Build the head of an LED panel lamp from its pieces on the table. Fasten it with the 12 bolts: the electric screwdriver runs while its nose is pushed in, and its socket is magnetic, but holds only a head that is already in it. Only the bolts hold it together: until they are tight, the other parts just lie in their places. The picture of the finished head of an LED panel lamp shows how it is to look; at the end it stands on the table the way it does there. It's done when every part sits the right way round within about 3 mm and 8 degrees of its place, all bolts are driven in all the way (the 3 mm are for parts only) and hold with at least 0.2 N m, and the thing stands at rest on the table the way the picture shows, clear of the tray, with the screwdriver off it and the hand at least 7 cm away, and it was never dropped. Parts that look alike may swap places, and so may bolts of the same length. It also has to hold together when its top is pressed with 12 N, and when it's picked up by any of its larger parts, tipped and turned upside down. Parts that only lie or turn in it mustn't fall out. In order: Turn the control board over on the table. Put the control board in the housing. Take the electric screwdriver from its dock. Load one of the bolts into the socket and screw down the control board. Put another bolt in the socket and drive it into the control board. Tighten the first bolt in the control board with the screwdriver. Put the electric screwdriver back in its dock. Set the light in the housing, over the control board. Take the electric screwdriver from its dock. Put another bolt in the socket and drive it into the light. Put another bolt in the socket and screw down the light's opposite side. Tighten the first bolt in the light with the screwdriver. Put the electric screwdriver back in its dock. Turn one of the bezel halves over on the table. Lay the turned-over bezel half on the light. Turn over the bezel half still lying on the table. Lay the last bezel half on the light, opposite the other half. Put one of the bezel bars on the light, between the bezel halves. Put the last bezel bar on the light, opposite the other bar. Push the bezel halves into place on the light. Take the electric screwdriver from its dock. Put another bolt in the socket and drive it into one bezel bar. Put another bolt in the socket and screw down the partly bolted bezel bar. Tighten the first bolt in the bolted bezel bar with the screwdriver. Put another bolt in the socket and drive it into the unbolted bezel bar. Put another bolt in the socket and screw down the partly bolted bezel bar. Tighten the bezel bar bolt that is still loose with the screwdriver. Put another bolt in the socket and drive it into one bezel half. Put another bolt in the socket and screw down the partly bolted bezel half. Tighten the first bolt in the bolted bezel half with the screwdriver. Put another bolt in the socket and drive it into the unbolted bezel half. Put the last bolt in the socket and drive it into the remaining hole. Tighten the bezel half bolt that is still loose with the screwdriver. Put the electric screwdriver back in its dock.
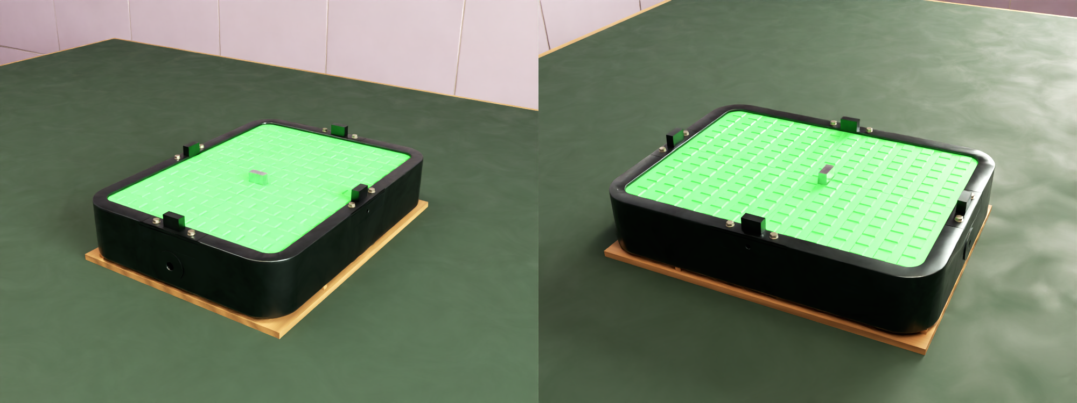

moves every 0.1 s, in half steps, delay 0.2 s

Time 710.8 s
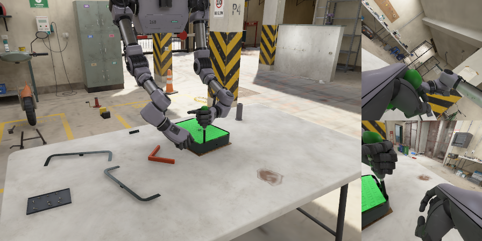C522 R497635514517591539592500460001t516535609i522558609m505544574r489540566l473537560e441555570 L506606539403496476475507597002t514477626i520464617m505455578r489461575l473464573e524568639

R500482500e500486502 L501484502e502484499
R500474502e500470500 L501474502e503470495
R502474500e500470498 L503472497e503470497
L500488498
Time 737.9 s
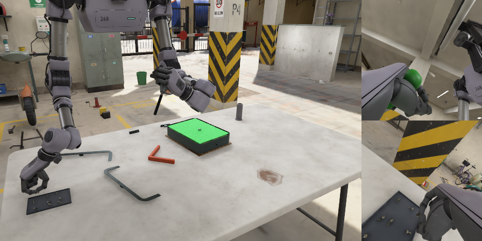C522 R359654455502600500413502451000t515540608i521551609m505544565r488542558l472539553e358565536 L467550505405481526502577564004t514479627i520464617m505456578r489461575l473464572e479562576

R550468498497476479500 L497504495498498500500
R556468499495474476500 L499504496
R558470500496474474500 L499504496i500500501
R558472500496472474500 L497502495
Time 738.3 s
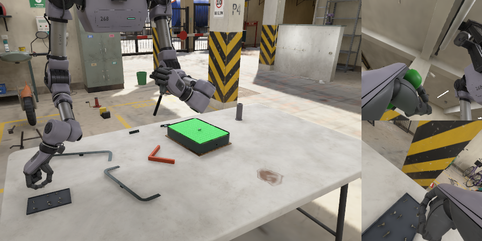C522 R368647454515599499422511439000t515540608i521551609m505544565r488542558l472539553e355564542 L467551504405481526502577563004t514479627i520464617m505456578r489461575l473464572e479562575

R558470498496472474500 L495502495497500497500i500501499
R558470500496472474500 L497504495i500503497
R558472500496472472500 L499504496498498500500i500502498
R558472500496472472500 L497504495498498500500i500500501
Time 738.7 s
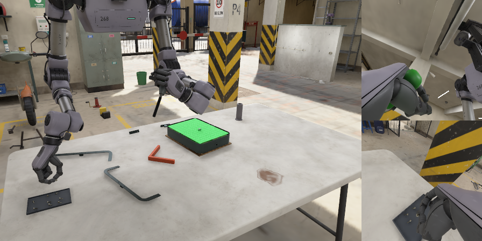C522 R381640454532595500438521424000t515540608i521551609m505544565r488542558l472539553e352563546 L466552503405481526502578563005t514479627i520464618m505456578r489461575l473464572e479561574

R557470495496472474500 L495504497i500498501
R559470496496472474500 L497502495i500501500
R560472500496472474500 L499502496
R557472502496472472500 L497504495498498500500i500502499
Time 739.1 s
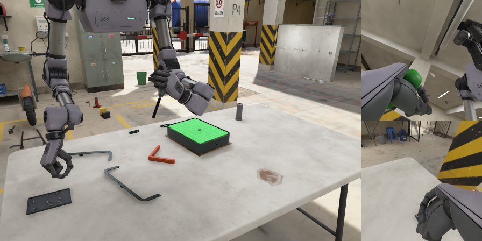C522 R394634454549587506460528413000t515540608i521551609m505544565r488542558l472539553e350563546 L465553502405481525501578562005t514479627i520463618m505456578r489461575l473464572e479561573

R556470497496472472500 L497504495
R559468494496472474500t502503499 L497504495
R563470495498472475500 L497502495497500497500
R563470495498472475500 L497504495
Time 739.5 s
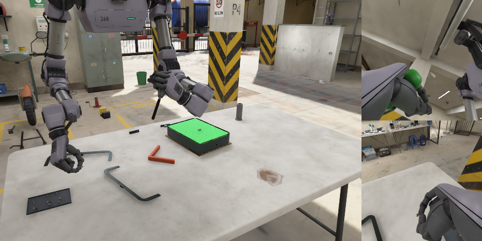C522 R407627454562577514484530406000t515540608i521551609m505544565r488542558l472539553e350563543 L465554501405481524500579562004t514479627i520464617m505456578r489461575l473464572e479561572

R559470494496472474500 L498504493
R557470493496472474500 L498504493498498500500
R559472496498472473500 L497504495
R559472496498472475500 L497504497
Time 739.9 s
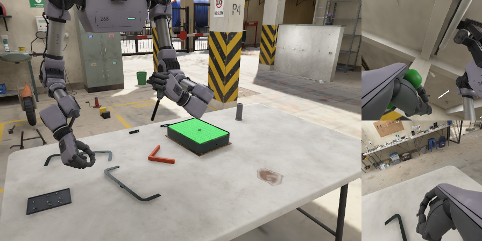C522 R421620453571565526509528404000t516540608i521551609m505544565r488542558l472539553e351563536 L464555500405482525500579561004t514479627i520464617m505456578r489461575l473464572e479560571

R561470496496472474500 L497504497
R559472496496472474500 L499502496499498498500
R559474496498472475500t501503499 L497502495497498497500
R561472496498472475500 L497504495i500500499
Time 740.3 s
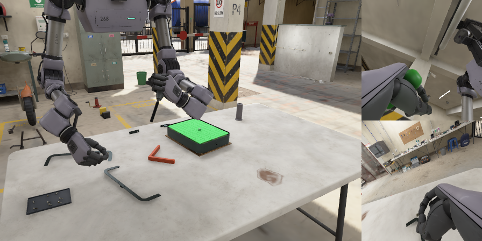C522 R434614453576552539533521408000t516540608i521551609m505544565r488542558l472539553e355563527 L463556500405482524500580561004t514479627i520464617m505456578r489461575l473464572e478560570

R561472496496472474500 L497504495498500500500
R563472495496472474500 L497504495i500500501
R563472495498472475500 L497502495i500499501
R561472494497472477500 L497504495498498500500i500501500
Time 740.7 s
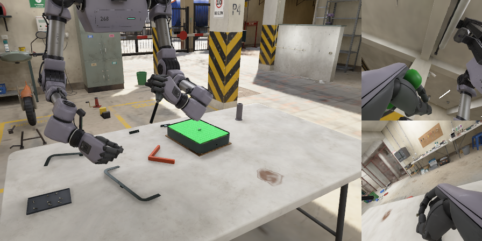C522 R447607453575540553554509416000t516540608i521551609m505544565r488542558l472539553e363563516 L463557499404482523499580560005t514479627i520464617m505456578r489461575l473464572e478559568

R561472494496472474500 L497504495i500502498
R557474495497474477500 L499502496i500502499
R552476496496478481500 L499502496497500497500i500501500
R535482498497484487500 L499502498
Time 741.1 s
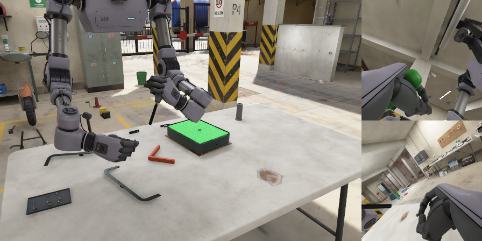C522 R459601453569528567570496429000t516540608i521551609m505544565r488542558l472539553e377558503 L462558498404481523498580559004t514479627i520464617m505456578r489461575l473464572e478559567

R515492499
Li500502499
hold
hold
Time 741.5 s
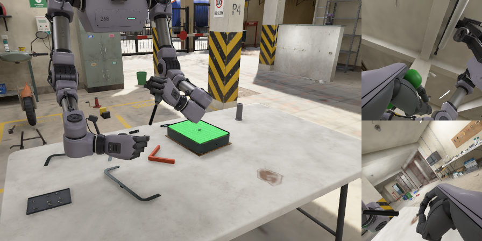C522 R465598452565524573576489436000t516540608i521551609m505544565r488542558l472539553e383555497 L462558497404482523499581558005t514479627i520463618m505456578r489461575l473464572e479559567

Li500501499
hold
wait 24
R502496507499504494500
R508490516498510481500
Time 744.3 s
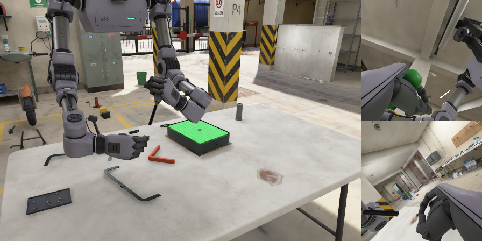C522 R465598452565524572576489436000t516540608i521551609m505544565r488542558l472539553e383555497 L462558497404482523499581559005t514479627i520464617m505456578r489461575l473464572e479559567

R510488525499516471500
R509486523498516473500
R505490514500510484500
R503494505500504492500
